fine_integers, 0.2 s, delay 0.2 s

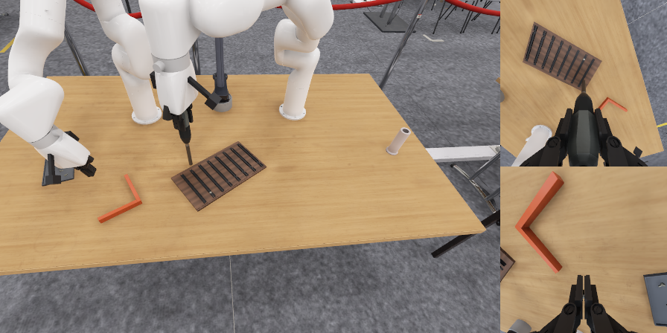R 435 -440 851, -5 28 -96, -14 -95 -27, 2. L 471 -109 1077, -1 0 -100, 89 -46 -1, 30. Camera 1005 -18 1514, -63 11 -77, 11 99 6
43522,-44021,85110,-28589,1863,952,202,47120,-10902,107701,-26805,-16284,73,2966

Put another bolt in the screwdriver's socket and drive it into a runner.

45826,-35067,85975,-27149,4231,4439,10,47112,-10976,107414,-26733,-16402,74,0
